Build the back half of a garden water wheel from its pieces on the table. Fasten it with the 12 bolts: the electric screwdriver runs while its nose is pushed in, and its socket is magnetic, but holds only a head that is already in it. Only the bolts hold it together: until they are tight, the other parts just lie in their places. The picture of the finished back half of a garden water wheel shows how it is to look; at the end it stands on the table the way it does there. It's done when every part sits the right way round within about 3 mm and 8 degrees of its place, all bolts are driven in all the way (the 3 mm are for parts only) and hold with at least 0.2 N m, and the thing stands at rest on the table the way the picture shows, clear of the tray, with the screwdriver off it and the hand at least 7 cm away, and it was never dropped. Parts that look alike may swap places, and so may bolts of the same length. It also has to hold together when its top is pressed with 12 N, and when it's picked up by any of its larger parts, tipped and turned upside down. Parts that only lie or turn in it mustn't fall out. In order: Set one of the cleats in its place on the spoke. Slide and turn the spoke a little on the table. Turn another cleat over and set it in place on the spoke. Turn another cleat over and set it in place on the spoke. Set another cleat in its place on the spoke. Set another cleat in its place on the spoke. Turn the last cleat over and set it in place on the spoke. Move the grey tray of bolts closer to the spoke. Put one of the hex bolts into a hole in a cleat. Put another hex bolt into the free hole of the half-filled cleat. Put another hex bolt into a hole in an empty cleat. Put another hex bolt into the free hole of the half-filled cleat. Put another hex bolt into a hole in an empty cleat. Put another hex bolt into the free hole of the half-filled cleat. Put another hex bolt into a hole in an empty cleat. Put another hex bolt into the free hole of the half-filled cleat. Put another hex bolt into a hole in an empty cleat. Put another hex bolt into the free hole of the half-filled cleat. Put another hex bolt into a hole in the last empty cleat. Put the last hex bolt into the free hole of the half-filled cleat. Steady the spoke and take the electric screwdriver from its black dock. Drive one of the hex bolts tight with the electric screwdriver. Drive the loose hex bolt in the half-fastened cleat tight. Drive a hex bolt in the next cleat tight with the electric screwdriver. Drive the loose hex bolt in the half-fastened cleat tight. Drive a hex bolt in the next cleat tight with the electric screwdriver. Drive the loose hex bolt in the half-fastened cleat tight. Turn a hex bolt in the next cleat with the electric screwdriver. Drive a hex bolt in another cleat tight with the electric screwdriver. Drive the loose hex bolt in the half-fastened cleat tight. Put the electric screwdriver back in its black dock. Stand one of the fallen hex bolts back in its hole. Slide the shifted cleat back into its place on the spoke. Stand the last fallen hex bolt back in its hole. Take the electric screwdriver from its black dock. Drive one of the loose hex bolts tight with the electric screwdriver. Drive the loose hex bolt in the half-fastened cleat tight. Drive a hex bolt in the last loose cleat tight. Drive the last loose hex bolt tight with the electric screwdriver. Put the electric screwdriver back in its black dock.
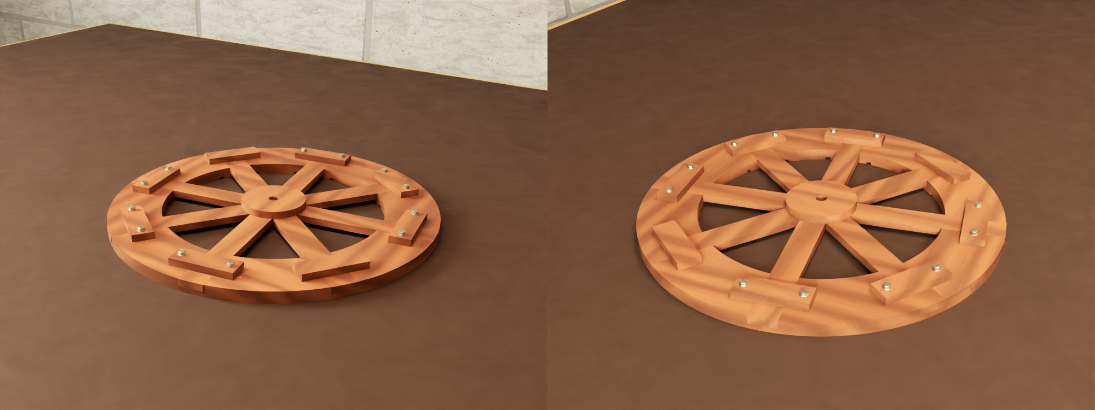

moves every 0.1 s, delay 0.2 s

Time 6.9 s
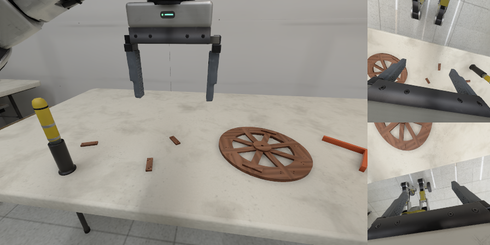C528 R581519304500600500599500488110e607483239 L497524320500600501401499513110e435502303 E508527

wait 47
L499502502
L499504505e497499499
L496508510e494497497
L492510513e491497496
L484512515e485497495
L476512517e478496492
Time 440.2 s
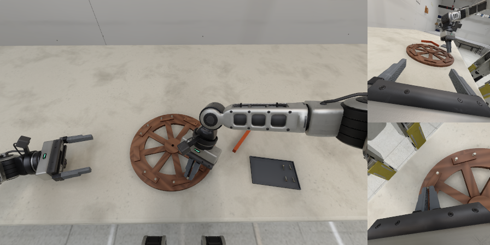C553 R506629297473587458417501555006e585558298 L428619314596511527527500404109e382562248 E500553

hold
hold
hold
R500502500
R500503500
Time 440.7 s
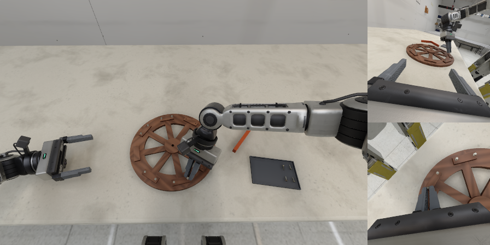C553 R506629297473587458416501555006e585558298 L428619314596511527527500404109e382562248 E500553

R500503500
R500503501500500500514
R500502501500500500505
R500500500
R500499500
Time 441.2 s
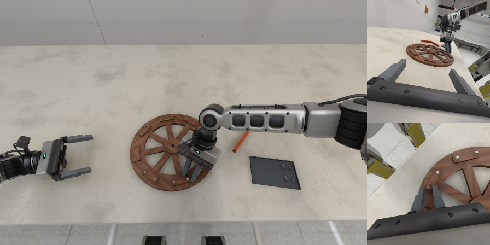C553 R506631297473586458416501555020e585559297 L428619314596511527527500404109e382562248 E500553

R500497501
R501494501e501494503
R501492502
R501490502
R501488501
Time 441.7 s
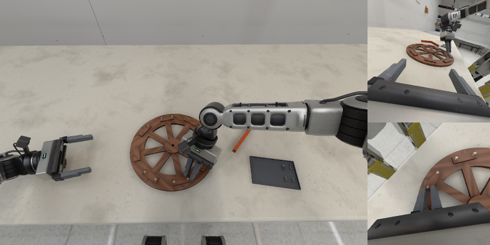C553 R506628297473587458416501555011e585557298 L428619314596511527527500404109e382562248 E500553

R501490500
R500493500
hold
hold
hold
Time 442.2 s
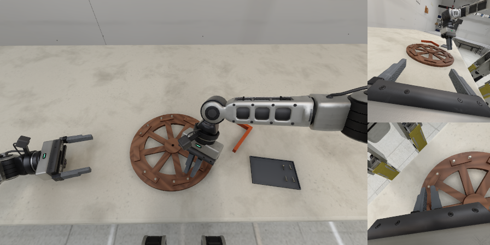C553 R506624298473586458416501555011e586555299 L428619314596511527527500404109e382562248 E500553

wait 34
R501499500
R502497500501500500500
R508496499504499499500
R516496498508499498500
R526498496512498497500
R534499494516497496500
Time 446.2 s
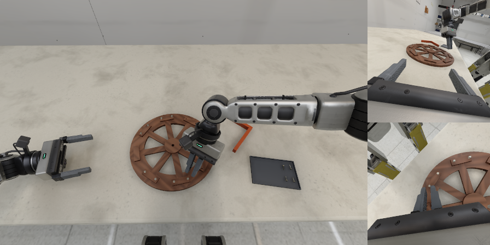C553 R509623297474589461416499554011e590553298 L428619314596511527527500404109e382562248 E500553

R541500495520496494500
R547502496522495493500
R549501499523495492500
R548500501523495492500e531488474
R546501505523495492500 Le500498502
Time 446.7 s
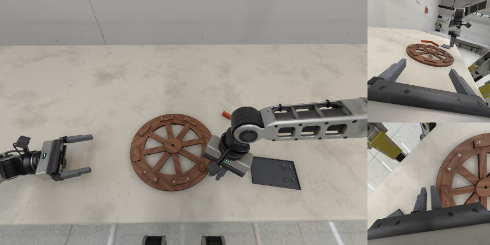C553 R533623295487599498411489545011e608546287 L428619314596511527527500404109e382562248 E500553

R545501509523495491500
R545502509523496490500
R546503509523496489500
R546503504523496489500
R545503496522496489500
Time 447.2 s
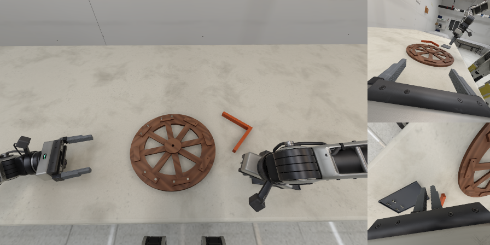C553 R556624298501593536406488533011e622543269 L428620314596511527527500404109e382562248 E500553

R541502489521496489500e514501459
R537502484520496490500
R529503484516497491500e505503475
R520505487512498493500
R511505492508499496500
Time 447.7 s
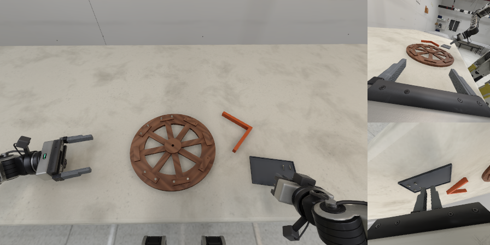C553 R580625293515569570403498523011e629543250 L428619314596511527527500404109e382562248 E500553

R505503496505499498500
hold
hold
R500500500
hold
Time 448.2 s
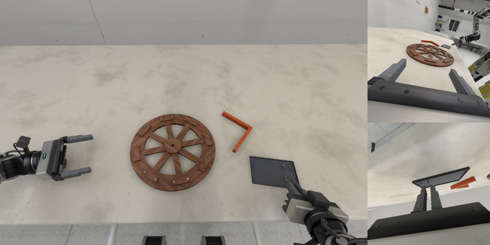C553 R584627290516563576402500521011e629544249 L428619314596511527527500404109e382562248 E500553

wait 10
R500501501
R501503503500501500500
R502505506500502500500
R502507509500502500500
R502508511500503500500
R502507510
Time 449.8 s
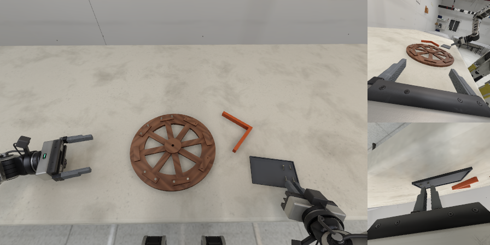C553 R585629293519563576403500524011e628546250 L428619314596511527527500404109e382562248 E500553

R502507508500501500500
R502506506
R501504505
R500502503
R500501502
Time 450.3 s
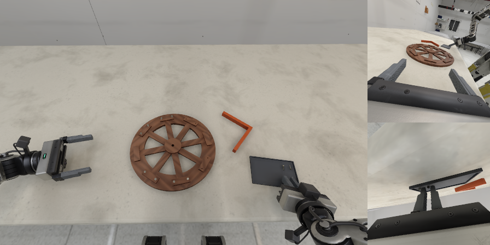C553 R585632297520563575403500526011e627548253 L428619314596511527527500404109e382562248 E500553

hold
hold
R500500500500500500489
hold
hold
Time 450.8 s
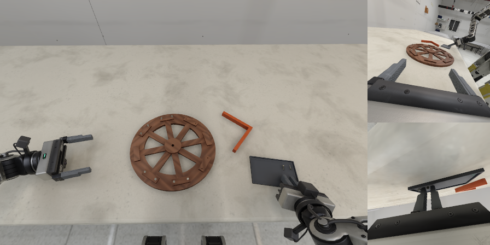C553 R585633297520563575403500526006e627548253 L428619314596511527527500404109e382562248 E500553

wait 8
R500499499
R500497499499500500500
R498495500497500500500
R494491501494500501500
R488488503490500502500
R479485505485500504500
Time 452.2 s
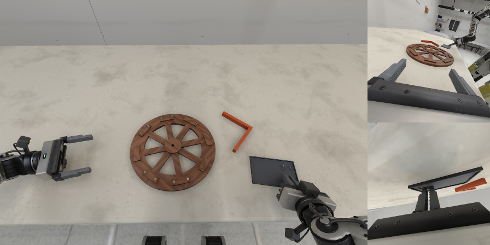C553 R585631297520565573403500526006e627546252 L428619314596511527527500404109e382562248 E500553

R468485507480500505500
R459488506475500506500
R452491505473500506500
R449492504472500507500e475503553
R448494504472500507500
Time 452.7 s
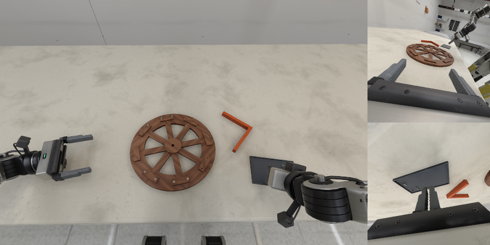C553 R565623301512590541403501525006e624545265 L428619314596511527527500404109e382562248 E500553

R449497505472499507500
R449500505471499507500
R447502505471500507500
R447504504472500507500
R454507504475500507500
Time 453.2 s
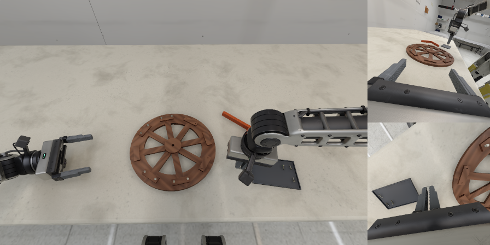C553 R540621303500600494403502523006e604547291 L428619314596511527527500404109e382562248 E500553

R464509504479501506500
R474508503483501505500
R482507502488500504500
R491506501494500502500
R498505499497500500500
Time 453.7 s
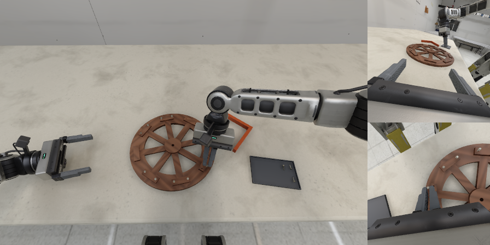C553 R518625305489588453403500523006e585556299 L428619314596511527527500404109e382562248 E500553

hold
R501501500
hold
hold
hold
hold
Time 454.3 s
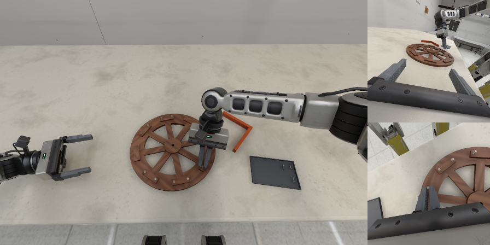C553 R517627305489586451403500523006e583557299 L428619314596511527527500404109e382562248 E500553

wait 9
R500501501
R500502501
R500502500
R500502500500499500500
R500502500
R500502500500499500500
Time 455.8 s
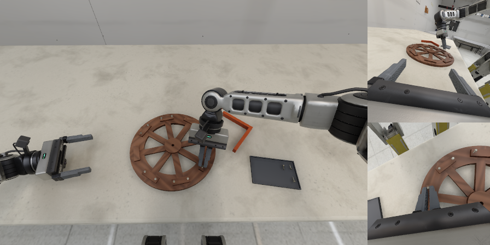C553 R517627306489586451402500522006e583558299 L428619314596511527527500404109e382562248 E500553

hold
R499501500500499500500
R499501500500498500500
R500501500500497500500
R500501500500497500500
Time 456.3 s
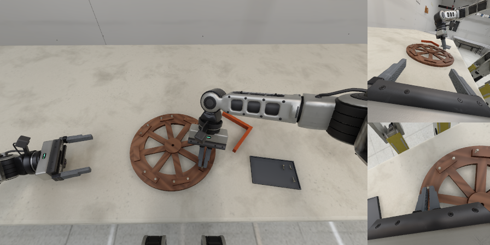C553 R517628306491586451402500519006e582558299 L428619314596511527527500404109e382562248 E500553

R500500500501497500500
R500500500501497500500
R500500500500497500500
R500501500499497500500
R500500500500497500500
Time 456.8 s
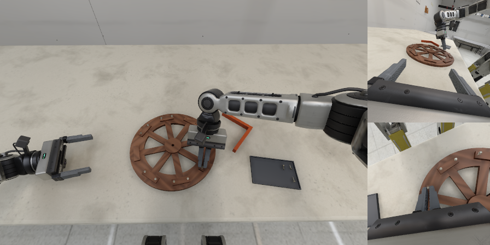C553 R517629306494587451401500514006e581558300 L428619314596511527527500404109e382562248 E500553

R500500500500497500500
R500500500500497500500
R500501500500497500500
R500501500500497500500
R500501500500498500500
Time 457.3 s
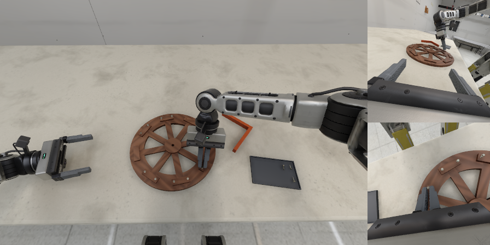C553 R517629306496587450400500508006e579558300 L428619314596511527527500404109e382562248 E500553

R500501500500499500500
R500501500500499500500
hold
hold
hold
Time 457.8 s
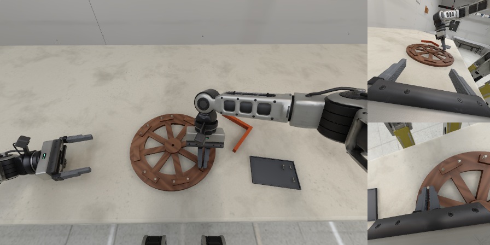C553 R517629306497587450400500506006e578558301 L428619314596511527527500404109e382562248 E500553

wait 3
R500501500500500500514
R500501500500500500505
hold
R499499500
R500498500
R500495501
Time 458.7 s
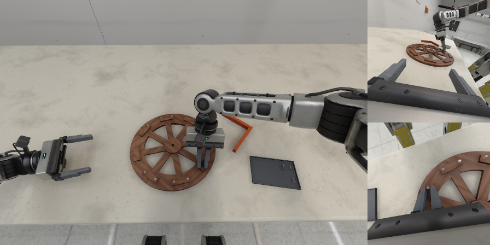C553 R517629305497587450400500506011e578558301 L428619314596511527527500404109e382562248 E500553

R500492501
R500490501e502492503
R500488501
R500490502
R500493502
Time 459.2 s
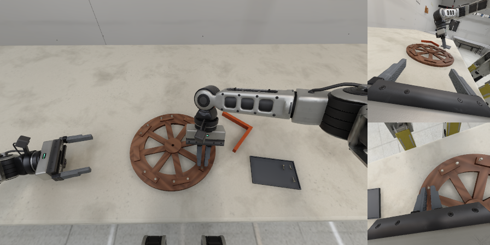C553 R517625306497587450400500506011e579555302 L428619314596511527527500404109e382562248 E500553

hold
R500499500
hold
hold
hold
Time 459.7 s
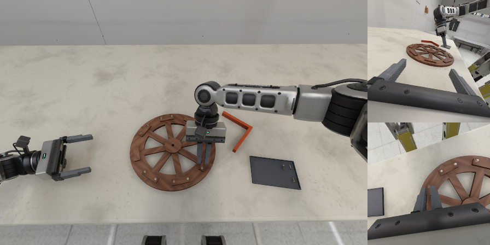C553 R517623306497587450400500506011e579555302 L428619314596511527527500404109e382562248 E500553

hold
hold
hold
hold
hold
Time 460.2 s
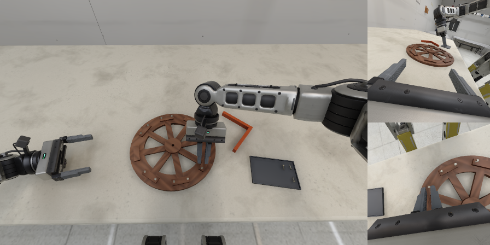C553 R517623306497587450400500506011e579555302 L428619314596511527527500404109e382562248 E500553

hold
hold
R501499500
R502498500501500500500
R507497499504500500500
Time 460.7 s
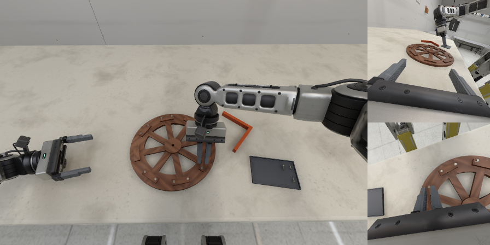C553 R517623306498587450400500506011e580555302 L428619314596511527527500404109e382562248 E500553

R513498497507500500500
R522498496511500499500
R529498495515500498500
R537499493520501498500
R543500490523501498500
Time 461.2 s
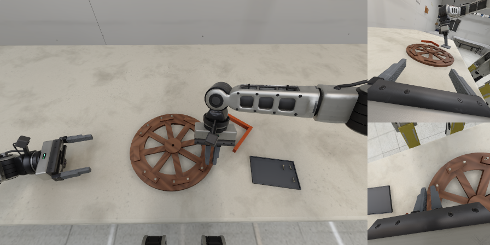C553 R527622305499594466400501506011e592551298 L428619314596511527527500404109e382562248 E500553

R545501489524500498500
R544502491524500498500
R543502494524500498500
R543502496524500498500
R544503497524501498500
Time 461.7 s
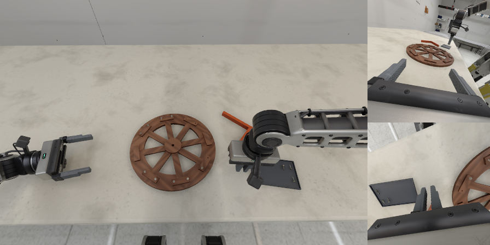C553 R553622300503599515400502508011e616545279 L428619314596511527527500404109e382562248 E500553

R544504497525501499500
R543504494525500498500
R543503491524500498500
R540502488523500498500
R537503484521500498500
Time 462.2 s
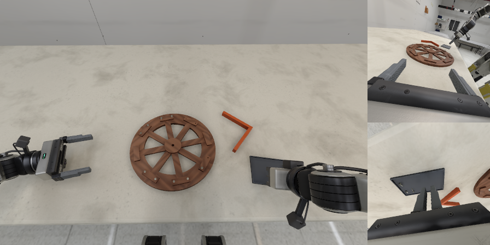C553 R575624297506584553400501510011e630539250 L428619314596511527527500404109e382562248 E500553

R529503485518499499500
R521503488515499499500
R513503493510500499500
R507503498506500500500
R503502500
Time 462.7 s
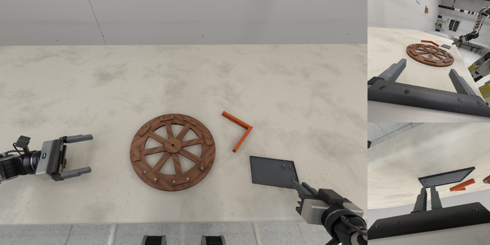C553 R590626289507565576400500509011e631535240 L428619314596511527527500404109e382562248 E500553

hold
hold
hold
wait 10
R501502503
R501504507500501500500
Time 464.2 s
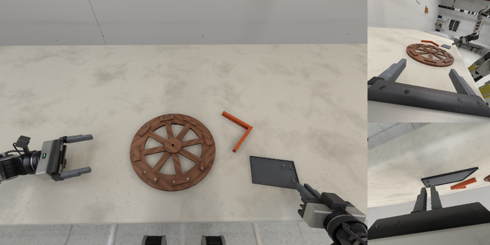C553 R590626289507563577400500509011e631536241 L428619314596511527527500404109e382562248 E500553

R500505511500502500500
R500506513500502500500
R500507512
R500507508
R500505505
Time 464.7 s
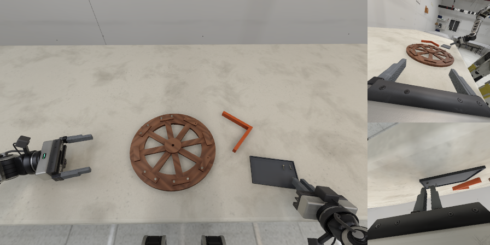C553 R591630295509563577401500512011e631539244 L428619314596511527527500404109e382562248 E500553

R500503503
R498502501
R497501501
R497501500500501500500
R497500500e498503507
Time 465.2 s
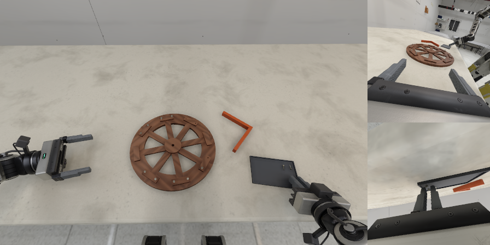C553 R590631297509563577401500512011e630541245 L428619314596511527527500404109e382562248 E500553

R499499500500505500500
R501498500500510500500
R501498499500511500500
R501498500500509500500
R500499500500505500500
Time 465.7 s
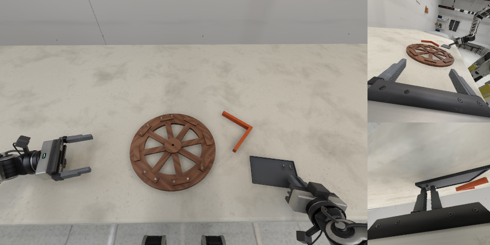C553 R590630296520563575403500525011e629544249 L428619314596511527527500404109e382562248 E500553

hold
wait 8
R501500500
R501500500500499500500
R501501500500497500500
R501502500500496500500
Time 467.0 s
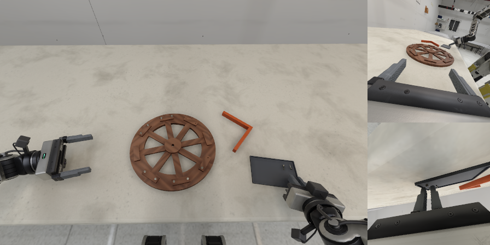C553 R590630296521563575404500528011e629544250 L428619314596511527527500404109e382562248 E500553

R501503500500497500500
R500503500500498500500
R499503500
R500502501
hold
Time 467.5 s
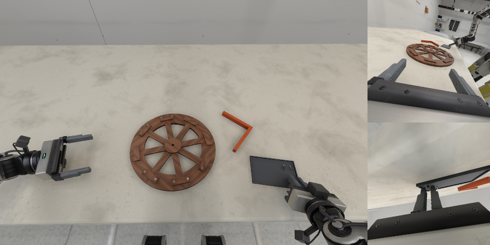C553 R590632296518563576403500523011e629544249 L428619314596511527527500404109e382562248 E500553

hold
R500500500500500500489
hold
hold
hold
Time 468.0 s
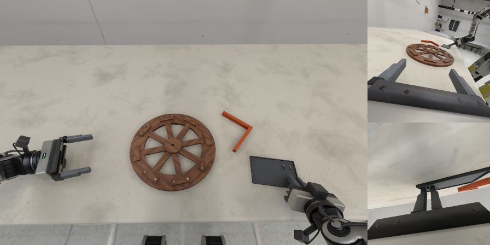C553 R590632297518563576403500523006e629544249 L428619314596511527527500404109e382562248 E500553

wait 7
R499499500
R499497501499500500500
R497493502497500501500
R493490504493501503500
R485487506488502505500
R476486506484502508500
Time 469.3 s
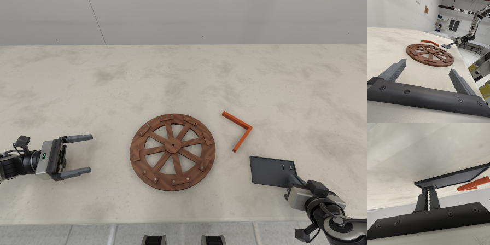C553 R588629298517567572403499523006e629541248 L428619314596511527527500404109e382562248 E500553

R467488508480502510500
R462491510477502510500
R457493511476503510500
R452494511474504510500
R449496511473504510500
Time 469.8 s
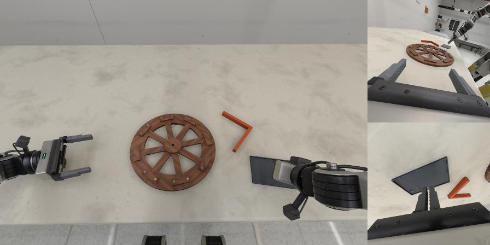C553 R570623303505591542405492529006e627540258 L428619314596511527527500404109e382562248 E500553

R448500512472504510500e469505555
R448502513472505510500
R450500513472505509500
R454500511473504508500
R459504510475504508500
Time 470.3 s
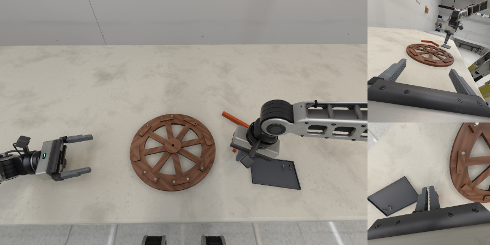C553 R542623310489599491409494541006e609545286 L428619314596511527527500404109e382562248 E500553

R466508508479504507500
R474509506484503505500
R482508504489502503500
R491506502494501501500
R497504501497500501500
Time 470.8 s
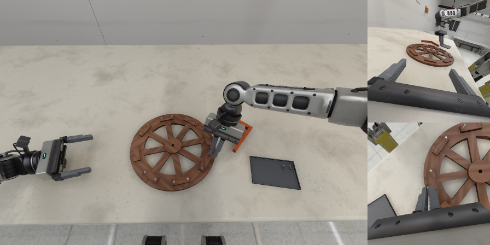C553 R524627314477587457412500547006e591553297 L428619314596511527527500404109e382562248 E500553

hold
hold
R500501500
hold
hold
hold
